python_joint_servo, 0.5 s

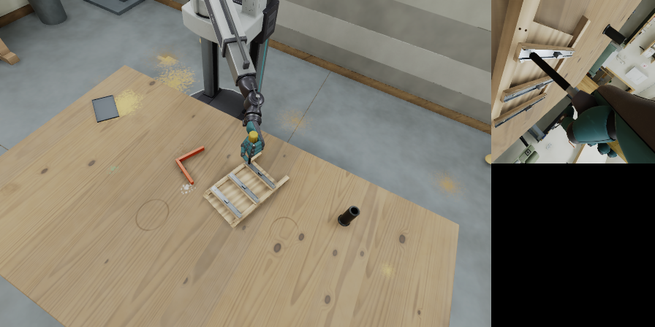R joints -50 72 129 -97 -22 7, 628 516 144, 98 -17 -13, 13 96 -23, 0, tips 36 64 103, 19 31 73, 5 29 74, -8 26 68, -20 28 67. Torso joints 660. Base. Camera 1118 742 943, -50 -21 -84, -49 87 7
arm.servo_j([-0.875, 1.256, 0.129, -1.689, -0.387, 0.119])
arm.gripper.move(0.000)
arm.move_thumb(0.036, 0.064, 0.103)
arm.move_index(0.019, 0.031, 0.073)
arm.move_middle(0.005, 0.029, 0.074)
arm.move_ring(-0.008, 0.026, 0.068)
arm.move_little(-0.020, 0.028, 0.067)
torso.move(0.660)
base.move(0.000, 0.000, 0.000)

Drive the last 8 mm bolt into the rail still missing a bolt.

arm.servo_j([-0.875, 1.258, 0.129, -1.677, -0.385, 0.111])
arm.move_thumb(0.034, 0.065, 0.101)
arm.move_index(0.020, 0.030, 0.067)
arm.move_middle(0.005, 0.028, 0.074)
arm.move_ring(-0.008, 0.027, 0.059)
arm.move_little(-0.018, 0.029, 0.053)
